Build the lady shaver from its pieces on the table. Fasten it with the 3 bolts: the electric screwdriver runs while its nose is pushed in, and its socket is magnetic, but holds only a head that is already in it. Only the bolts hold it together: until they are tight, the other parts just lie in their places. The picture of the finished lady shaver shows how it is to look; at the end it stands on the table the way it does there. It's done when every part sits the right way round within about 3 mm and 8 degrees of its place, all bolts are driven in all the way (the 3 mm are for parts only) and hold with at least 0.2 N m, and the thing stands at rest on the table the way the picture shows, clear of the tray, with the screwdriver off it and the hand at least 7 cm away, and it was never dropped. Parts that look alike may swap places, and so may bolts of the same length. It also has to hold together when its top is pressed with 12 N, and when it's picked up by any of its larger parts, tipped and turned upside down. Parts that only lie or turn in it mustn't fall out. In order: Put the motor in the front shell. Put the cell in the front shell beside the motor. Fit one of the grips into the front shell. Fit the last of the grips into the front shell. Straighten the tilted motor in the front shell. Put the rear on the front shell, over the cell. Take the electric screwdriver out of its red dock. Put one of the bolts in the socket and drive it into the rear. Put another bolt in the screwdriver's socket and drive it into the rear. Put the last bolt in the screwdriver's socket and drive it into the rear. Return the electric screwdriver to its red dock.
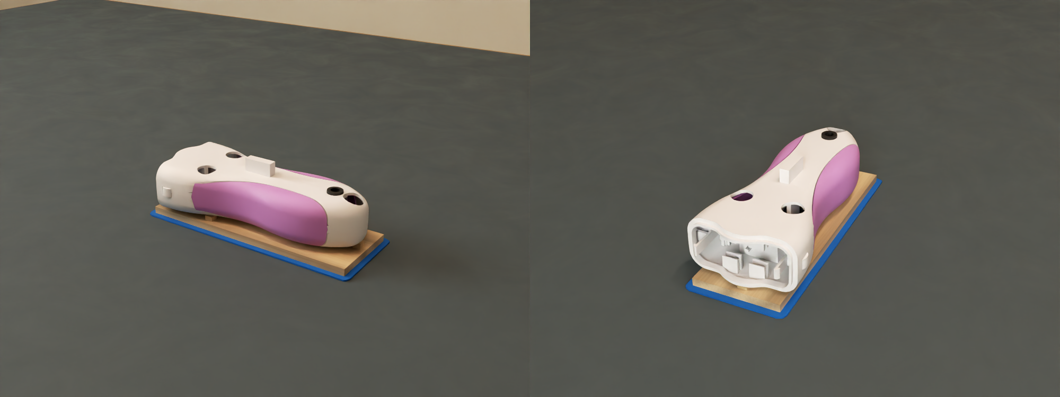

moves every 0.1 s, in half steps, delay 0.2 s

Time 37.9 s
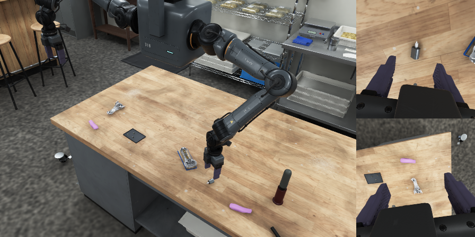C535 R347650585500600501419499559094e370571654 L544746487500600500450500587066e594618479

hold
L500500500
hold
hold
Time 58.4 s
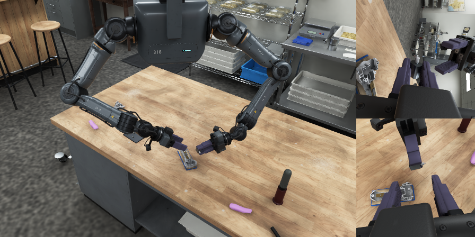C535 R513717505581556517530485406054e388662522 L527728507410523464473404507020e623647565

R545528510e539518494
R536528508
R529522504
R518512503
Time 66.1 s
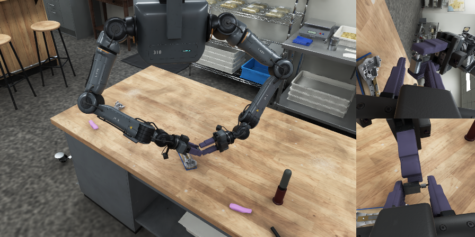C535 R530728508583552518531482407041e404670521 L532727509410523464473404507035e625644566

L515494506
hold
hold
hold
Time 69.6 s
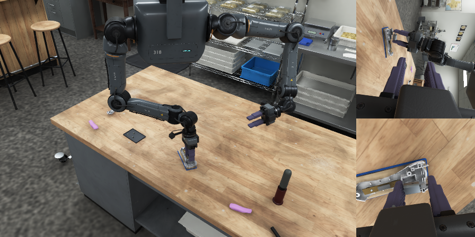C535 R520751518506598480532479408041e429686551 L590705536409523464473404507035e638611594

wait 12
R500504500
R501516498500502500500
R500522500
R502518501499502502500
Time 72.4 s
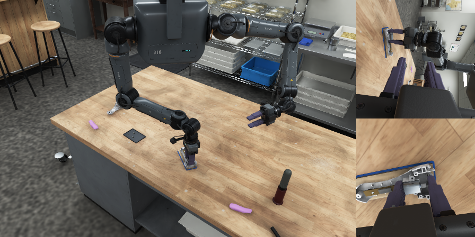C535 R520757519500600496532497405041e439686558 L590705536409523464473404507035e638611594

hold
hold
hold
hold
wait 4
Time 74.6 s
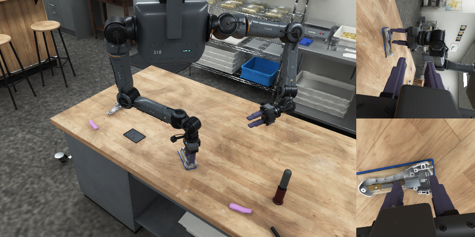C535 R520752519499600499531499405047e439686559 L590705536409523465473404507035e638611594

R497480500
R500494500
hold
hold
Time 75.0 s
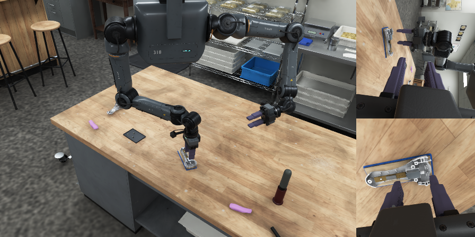C535 R519746519499600499532499405047e438686558 L590705536409523465473404507035e638611594

hold
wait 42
R505492486492500497500
R512480469479500492500
R522464449464500484500
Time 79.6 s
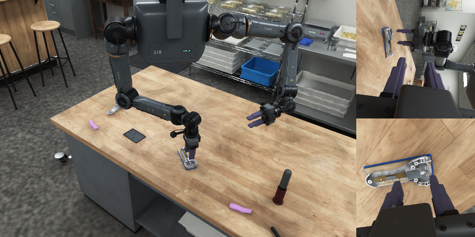C535 R520746518499600498532499405047e438686558 L590705536409523465473404507035e638611594

R529452435455500480500
R531448433451500479500
R527450438455500480500
R519462450464500484500e495460400
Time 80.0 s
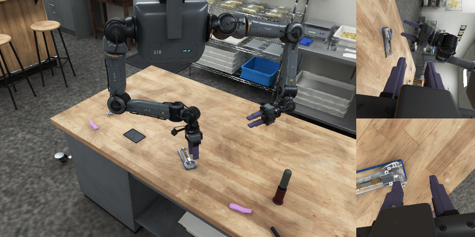C535 R525737507511595470529468410047e431684544 L590706536409523464473404507035e638611594

R514474463474500489500
R508486479485498494500
hold
R500502500500500500500
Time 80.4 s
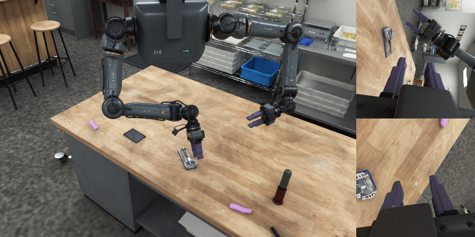C535 R529729496521582447525443421047e429676520 L590705536409523464473404507035e638611594

hold
hold
hold
hold
B500500497
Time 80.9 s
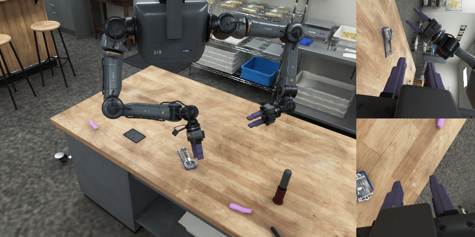C535 R529729496521582447525443422047e429675519 L590705536409523464473404507035e638611594

B502499489
B504498476
B506496463
B508495452
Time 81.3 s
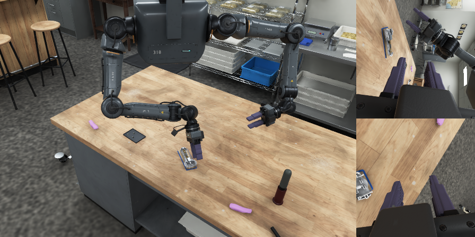C535 R527730495520582446523443421047e428675520 L589705534409523467473404508035e638611591

B509494442
B510493435
B511493430
B512493428
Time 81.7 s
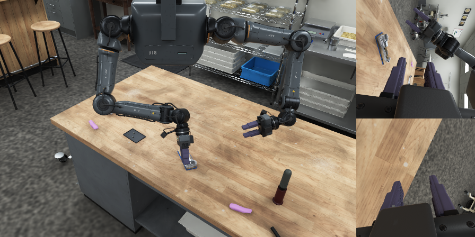C535 R511729486511582444510443419047e418675526 L578705515404523482475404512035e636611567

B511493427
B511493430
B510493435
B509494443
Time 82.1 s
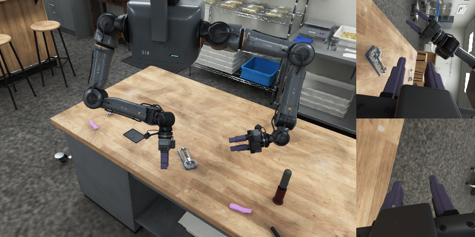C535 R486729478498582443492443419047e405675538 L558705491403523503478404517035e627611530

B508495452
B506496462
B504497475
R502500501 B502499488
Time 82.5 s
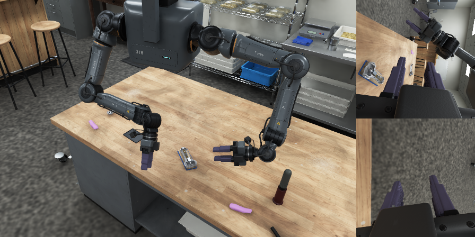C535 R467729477489582444478443421047e396675550 L540705477405523520481404521035e613611502

hold
hold
hold
hold
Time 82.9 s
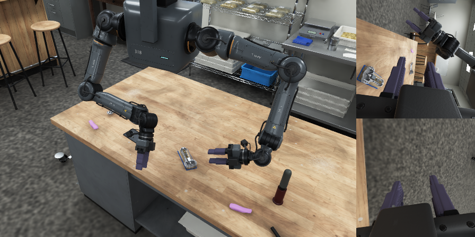C535 R463729477487582444475443422047e394675553 L536705475405523523482404521035e608611495

hold
hold
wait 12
L502498497494500498504
L511494488481500496500
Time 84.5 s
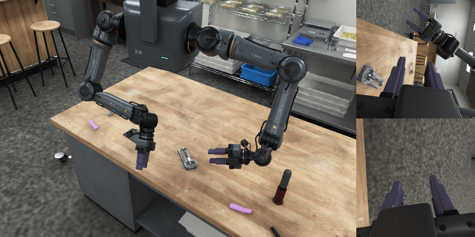C535 R463729477487582444476443422047e394675553 L536705475405523523482404521035e608611495

L519490477465502490500
L528488464449504486500
L534488456441508482500
L535494454439512479500
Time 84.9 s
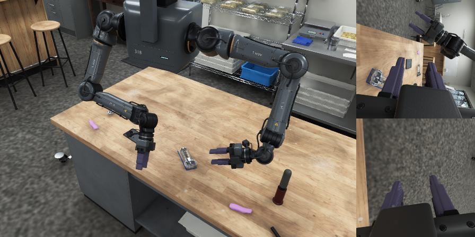C535 R463729477487582444476443422047e394675553 L538704472407530519478409535039e610606497

L537500452439514476500
L538502454440518474500
L543504454441522472503
L547508455444524472500
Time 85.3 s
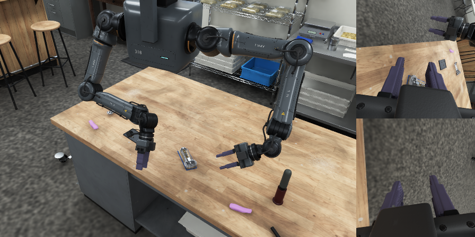C535 R463729477487582444475443422047e394675553 L546703462414551508471439574039e612597501

L550516454448526470500
L551522456450530467495
L550524457451534465500
L552526458455536463500
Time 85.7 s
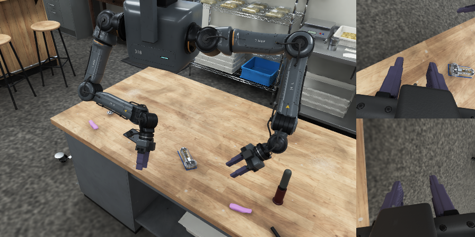C535 R463729477487582444476443422047e394675553 L557705452428569497478482596042e612592503

L555530458459536461504
L558536460462538460514
L561542463466542458500
L564546465470544456500
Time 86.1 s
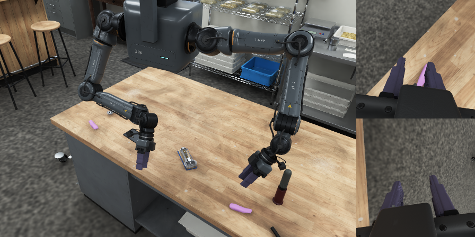C535 R463729477487582444476443422047e394675553 L569711443448584487506519598036e611592502

L564548465473544456500
L563550467478546455485
L565554471484548454500
L565558471487548453500
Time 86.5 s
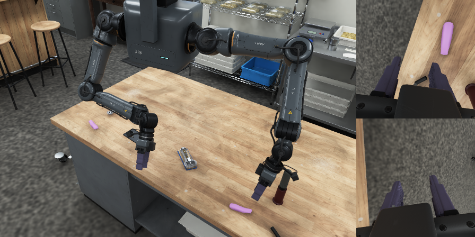C535 R463729477487582444476443422047e394675553 L583721434471594479546532583051e610597498

L564562472491548454500
L560566474495546455500
L551570477498538462500
L529570484499522477500
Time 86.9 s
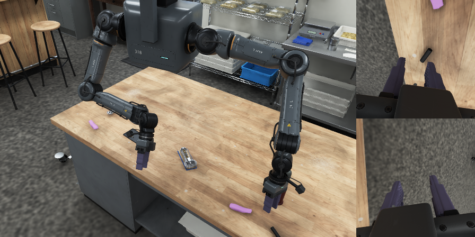C535 R463729477487582444476443422047e394675553 L598734428497597476581517556036e608608494

L511562491500510490500
L505550493
L502532494
L500514497498500499500
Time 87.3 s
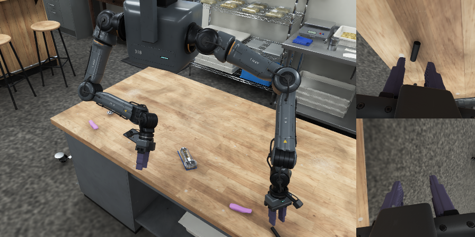C535 R463729477487582444476443422047e394675553 L605749424510596475592500539036e603623490

hold
hold
hold
hold
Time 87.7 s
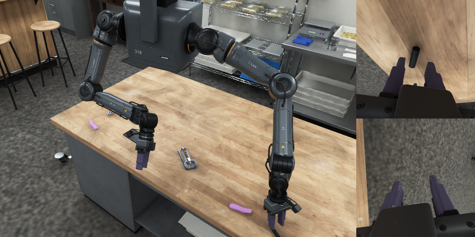C535 R463729477487582444475443422047e394675553 L606753424511596474592500538036e601627489

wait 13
L501502498502500501497
L502504497506500502500
L500504493512500504500
L501506491520500507500
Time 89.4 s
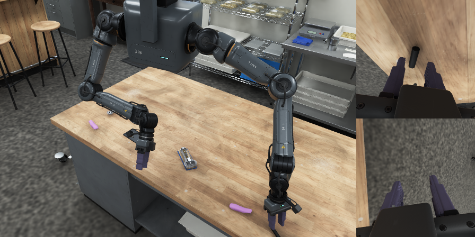C535 R463729477487582444476443422047e394675553 L606753424511596475592500538036e601627489

L500510490526500511497
L499512492526500511500
L497514493521500508497
L498522496514500505500
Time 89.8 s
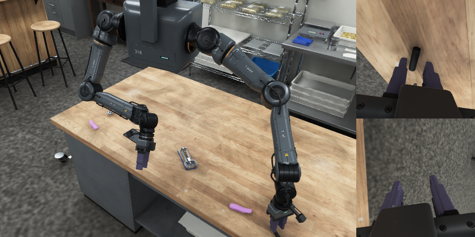C535 R463729477487582444476443422047e394675553 L606755422504600491592500538030e594633484

L498528499508500503500e409550462
L502526501
L503518495
hold
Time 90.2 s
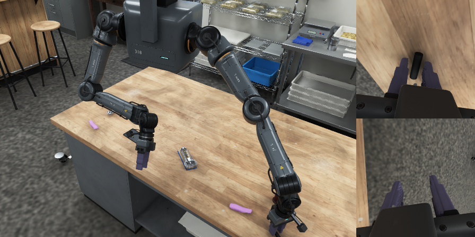C535 R463729477487582444476443422047e394675553 L605760421500600501593500538027e576644474

L504502498501500498503
L503500500
L500500500498500499497
hold
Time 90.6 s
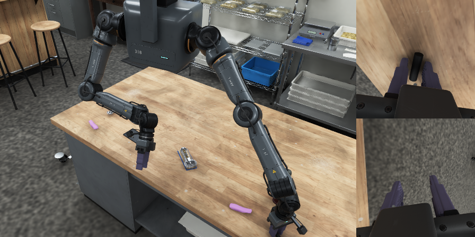C535 R463729477487582444475443422047e394675553 L606762421500600501593499538027e569649473

hold
L500500500500502500497
L498500499500500500497
L500500500
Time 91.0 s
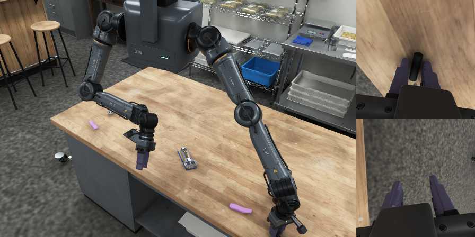C535 R463729477487582444475443422047e394675553 L606762421501600500593499538024e569648473

hold
hold
hold
L500500500500500500497
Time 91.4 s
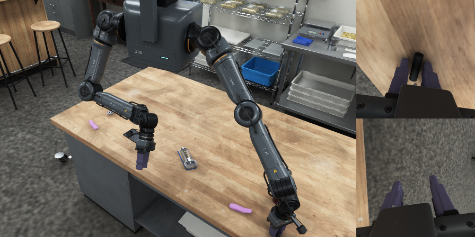C535 R463729477487582444476443422047e394675553 L606762421501600500592499538021e569648473

hold
L500500500500500500497
hold
L500500500500500500497
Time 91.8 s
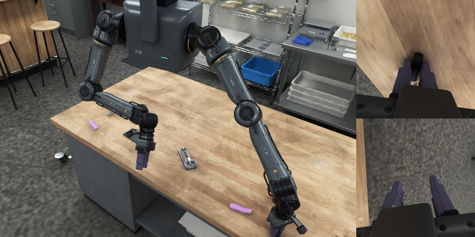C535 R463729477487582444476443422047e394675553 L606762421501600500592499538015e569648473

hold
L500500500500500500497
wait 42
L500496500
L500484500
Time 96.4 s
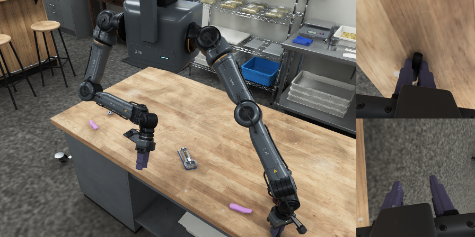C535 R463729477487582444476443422047e394675553 L606762421501600500592499538014e569648473

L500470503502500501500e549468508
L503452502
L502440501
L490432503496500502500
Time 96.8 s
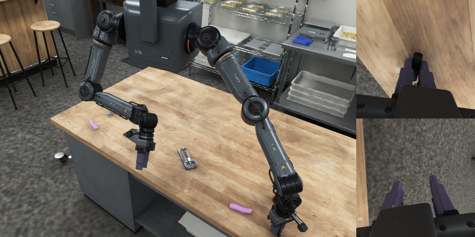C535 R463729477487582444476443422047e394675553 L606758421500600501592499538014e575645474

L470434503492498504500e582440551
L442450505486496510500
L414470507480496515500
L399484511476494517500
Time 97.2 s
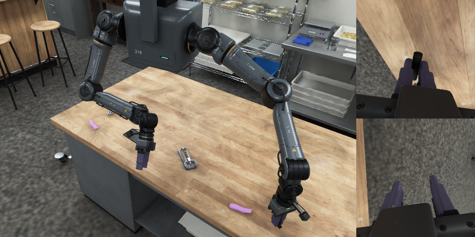C535 R463729477487582444475443422047e394675553 L602743421499600496592502539014e595631483

L397492513476494517500
L400494512476494517500
L403494509474494519500
L401492508474494519500
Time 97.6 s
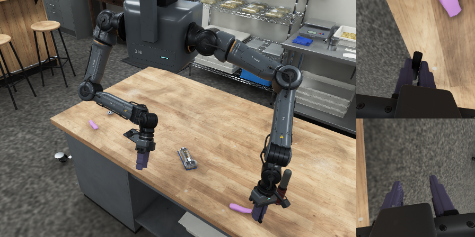C535 R463729477487582444475443422047e394675553 L581739423489597478589520541014e604621491

L400490509476492517500
L398490508476492517500
L398488508476494517500
L397486510474494516500
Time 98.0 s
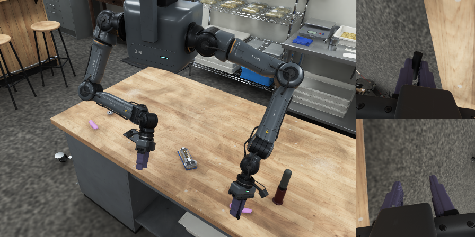C535 R463729477487582444475443422047e394675553 L558737425479589459583538540014e606619494

L399486511474494516500
L399486514474494516500
L402488513474494516500
L409490511477494515500
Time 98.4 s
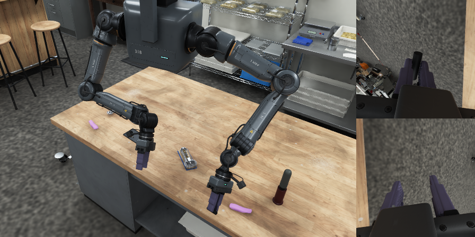C535 R463729477487582444475443422047e394675553 L536734427471576442576555534014e605626496

L420492509478494514500
L439494506483496510500
L459496503490498507500
L481496499
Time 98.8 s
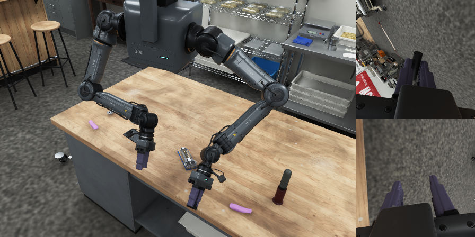C535 R463729477487582444476443422047e394675553 L516732429467562429568568527014e600642500

L496498499497500500500
hold
hold
hold
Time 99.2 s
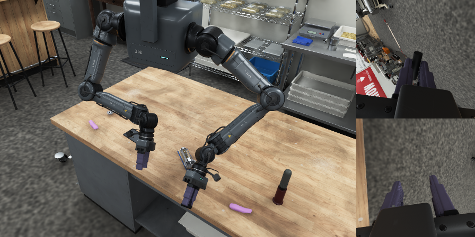C535 R463729477487582444475443422047e394675553 L513731429466558426566571525014e597647501

L500500500
hold
B496501500
B483502501
B468504502
B456506502
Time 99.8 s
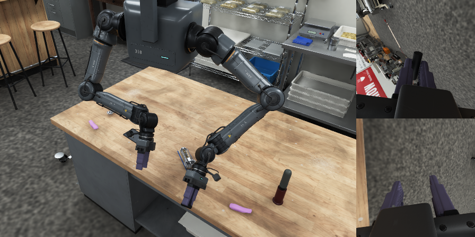C535 R464729477487582444476442422047e395675554 L513731430466558426566571525014e597647502

B452507502
B458506502
B470504502
B487502501
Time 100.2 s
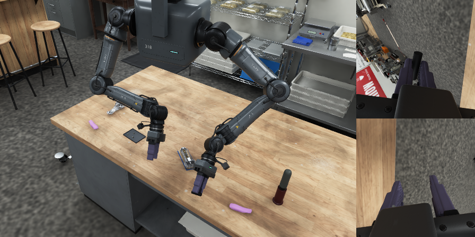C535 R475730495487582444476443422047e404675568 L525731447467558426566570525014e607647517

hold
hold
hold
hold
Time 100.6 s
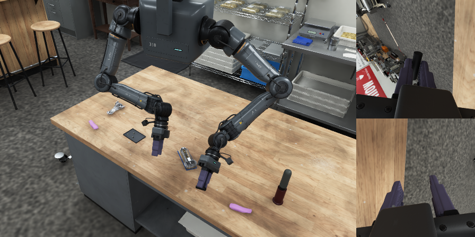C535 R478729498487582444476442422047e409675575 L528731451467558426566571525014e612647525

hold
hold
hold
hold
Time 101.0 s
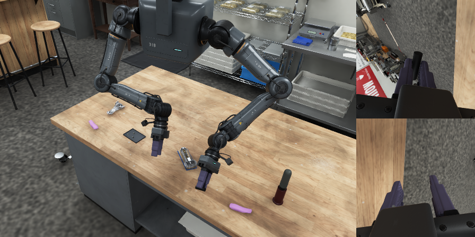C535 R478729498487582444476443422047e408675574 L528731451467558426566571525014e612647524

hold
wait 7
R497500500 L499500502
R487494505 L486496512502500497500
R469488512 L469494529507500490500
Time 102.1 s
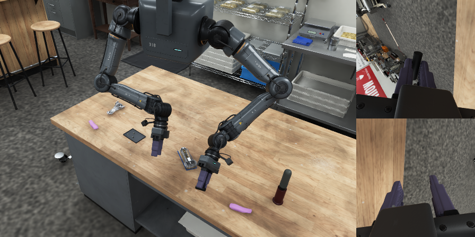C535 R478729498487582444476443422047e408675574 L528731451467558426566571525014e612647524

R449482520 L449492547512498487500
R437478523 L436490562514498483500
R435478525 L435490574517500480500
R441482524 L443492580521502478500
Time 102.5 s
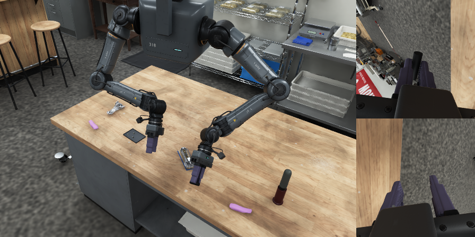C535 R470726502487582444476443422047e402673577 L520729459472565430571563530014e610650524

R456486520 L452498584526502477500
R472490515 L460504590529504477500
R487496508 L470508597531506478500
L483512603531508481500
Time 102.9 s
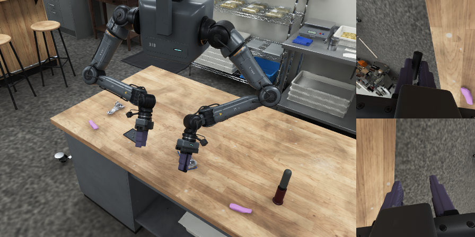C535 R458722507487582444476443422047e391671586 L508728478483581443581544539014e603658526

R502500501 L497516604533510482500
L507516603534510483500
L519516604535512486500
L528516601535512488500
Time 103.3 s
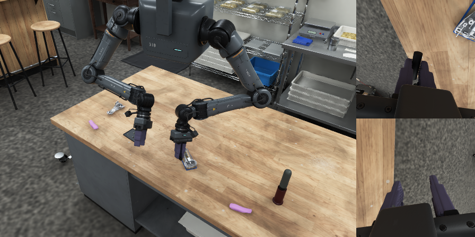C535 R458722507487582444476443422047e390670587 L505731500493594465589521541014e597668539

L533520595533510492500e469504636
L532526587529510494500
L525534565521510495500
L516544543514506498500
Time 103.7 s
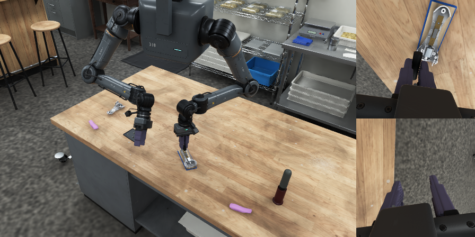C535 R458722507487582444476443422047e390670587 L511735523499600491593504536014e590674572

L508550520507502497500
L504554508
L502548501
R500500500 L502536501
